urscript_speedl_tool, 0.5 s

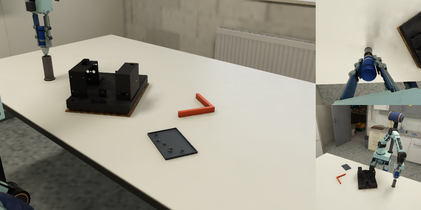R -472 346 1378, 0 100 0, 86 0 -51, 36. Base. Camera 514, 0 42 91, 100 0 0

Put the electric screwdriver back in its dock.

speedl(in_tool([0.000, -0.002, 0.037, 0.00, 0.00, 0.00]), a=5)
rq_move(255)
set_base([0.000, 0.000, 0.000])
